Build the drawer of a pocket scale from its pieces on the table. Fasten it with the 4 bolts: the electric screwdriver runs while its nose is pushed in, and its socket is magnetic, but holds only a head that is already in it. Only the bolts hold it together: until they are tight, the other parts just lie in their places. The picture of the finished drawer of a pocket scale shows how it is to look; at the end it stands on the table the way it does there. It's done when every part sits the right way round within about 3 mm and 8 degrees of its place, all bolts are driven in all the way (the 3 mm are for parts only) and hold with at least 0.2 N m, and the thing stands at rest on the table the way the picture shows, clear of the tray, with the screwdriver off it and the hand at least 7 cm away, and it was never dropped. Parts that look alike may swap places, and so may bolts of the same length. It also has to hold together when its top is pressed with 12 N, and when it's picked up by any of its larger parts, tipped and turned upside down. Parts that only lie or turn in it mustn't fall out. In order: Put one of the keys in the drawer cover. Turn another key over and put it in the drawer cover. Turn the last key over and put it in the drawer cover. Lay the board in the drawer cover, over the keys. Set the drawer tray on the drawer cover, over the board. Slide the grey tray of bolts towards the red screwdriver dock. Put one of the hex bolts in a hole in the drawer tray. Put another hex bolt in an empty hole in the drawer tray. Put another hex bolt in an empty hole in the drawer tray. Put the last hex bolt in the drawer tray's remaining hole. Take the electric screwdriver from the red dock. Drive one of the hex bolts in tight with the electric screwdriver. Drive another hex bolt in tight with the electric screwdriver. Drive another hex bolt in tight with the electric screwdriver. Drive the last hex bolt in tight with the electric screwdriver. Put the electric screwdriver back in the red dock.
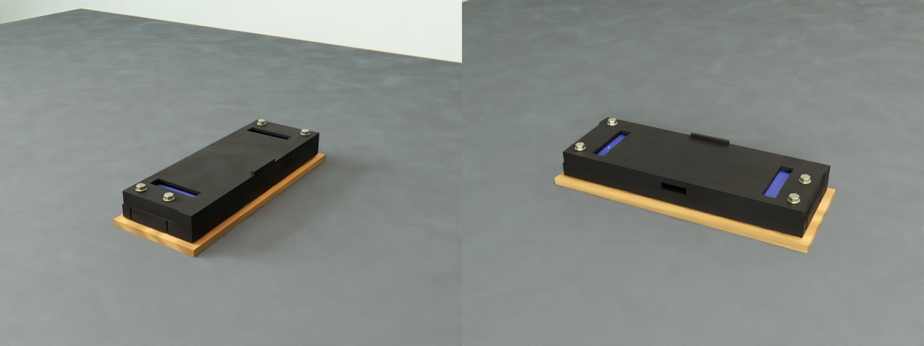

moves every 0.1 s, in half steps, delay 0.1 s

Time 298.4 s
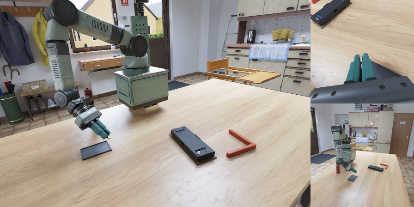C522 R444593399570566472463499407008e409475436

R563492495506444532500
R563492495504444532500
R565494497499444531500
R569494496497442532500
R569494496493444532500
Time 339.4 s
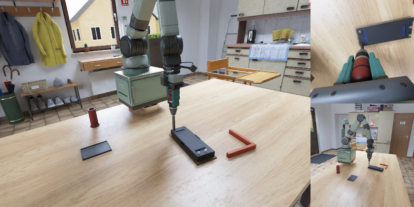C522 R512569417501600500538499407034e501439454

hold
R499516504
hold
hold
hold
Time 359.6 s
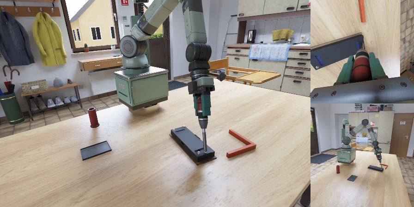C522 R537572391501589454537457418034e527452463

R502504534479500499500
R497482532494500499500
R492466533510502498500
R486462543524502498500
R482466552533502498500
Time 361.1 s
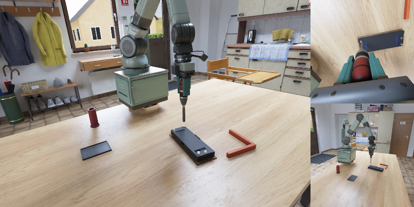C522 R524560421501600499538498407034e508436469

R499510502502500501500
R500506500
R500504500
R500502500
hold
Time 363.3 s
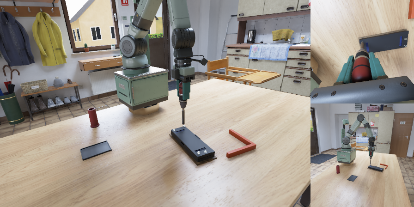C522 R524564421501600500538500407034e510438466

R502504500
R500502500
hold
hold
hold
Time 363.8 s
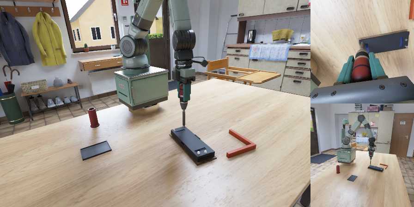C522 R524566421501600500538500407034e511439465

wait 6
R500500500
R500504500
R500506500
R500506502
R500506500
R500498500500500500500
hold
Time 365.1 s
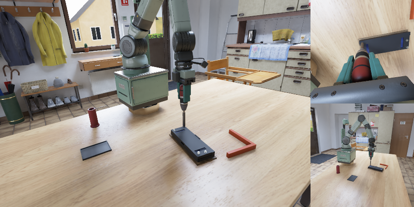C522 R524567422501600501538500407034e511439464

hold
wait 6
R500500500
R500504500
R500510500
hold
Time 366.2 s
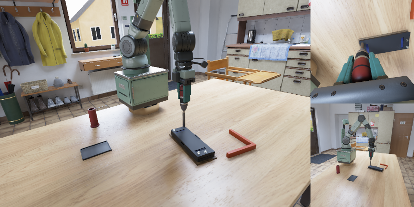C522 R524567421501600501538500407034e511440464

hold
R500506502
hold
R500508502
hold
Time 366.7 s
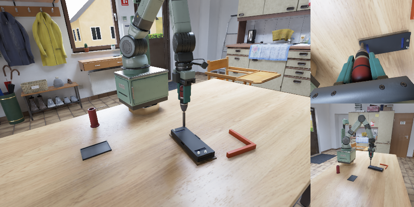C522 R524568422501600501538500407034e512440463

hold
R500508500
hold
hold
hold
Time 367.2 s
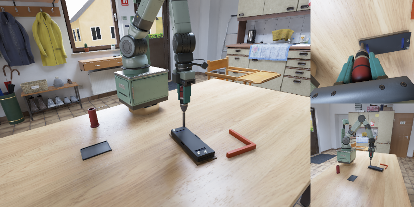C522 R524568421501600501538500407034e512440463

hold
hold
hold
hold
R500506502
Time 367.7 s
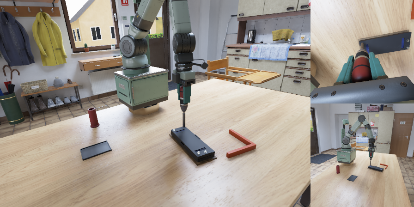C522 R524568421501600501538500407034e512440463

R500508502
hold
hold
R500508500
hold
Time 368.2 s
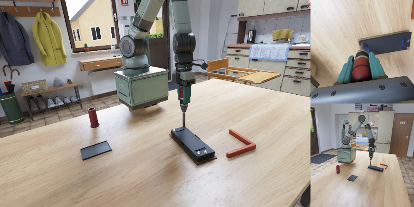C522 R524568422501600500538500407034e512440463

hold
hold
hold
hold
hold
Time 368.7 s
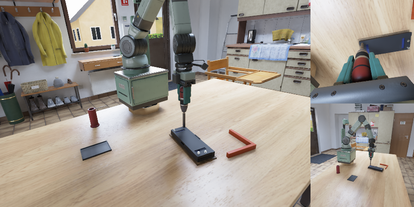C522 R524569421501600501538500407034e512441463

hold
R499508502
R499512502
R499512502
R499514502500500500500
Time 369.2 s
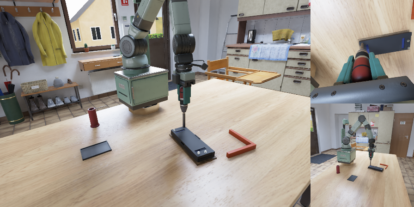C522 R524569422501600500538500407034e512441463

hold
R499514502
hold
R500516502
hold
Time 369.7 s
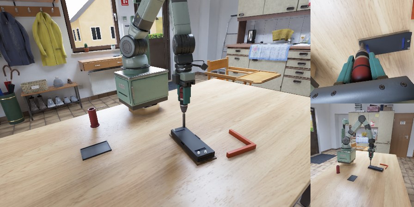C522 R524569422501600500538500407034e512441463

hold
R499514502
hold
R499514502
R499516502
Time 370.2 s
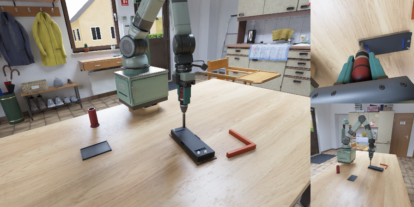C522 R524569422501600500538500408034e512441462

hold
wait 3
R498514500
hold
R499516502
hold
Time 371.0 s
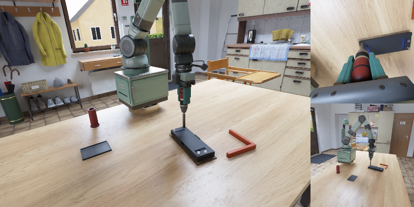C522 R524569422501600500538500407034e512441462

hold
hold
hold
R499514502
hold
R499516502
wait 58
R498514500
R504512491509500502500
R509508477520500507500
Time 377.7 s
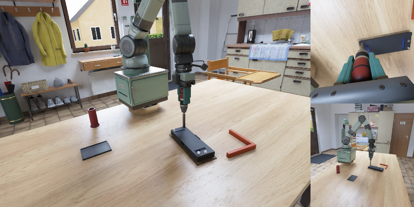C522 R524569422501600501538500407034e512441462

R514504466530500511500
R514504464531500511500
R515508461531500511500
R515512461534500512500
R515516461534500512500
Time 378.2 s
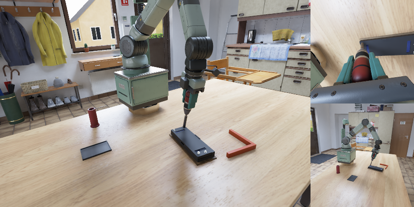C522 R528569413489595528536530412034e519452452

R514518464531500511500
R512516466530500511500
R513510468527500510500
R508494467
R505474468500500500500
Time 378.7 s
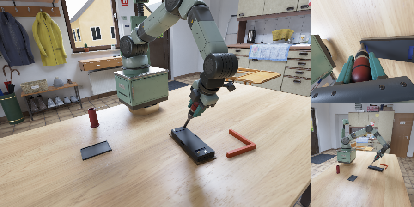C522 R532573404479582553531557424034e524474436

R498464459484500494500
R496466450473500490500
R492470440468500487500
R494472440466500486500
R491474438464500486500
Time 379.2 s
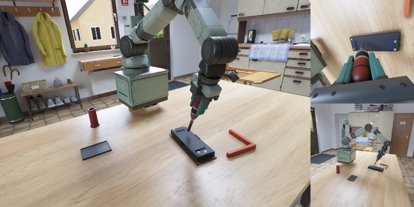C522 R531565392486592536535539415034e521469437

R491474438464500486500
R492480442466500488500
R494484448470500489500
R494490460475500492500
R495494470482500494500
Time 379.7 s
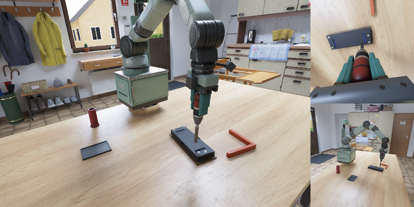C522 R530560377498600508538508408034e516459440

R498502482489500497500
R498510490495500497500
R499512496498500499500
R500508498
R502504500
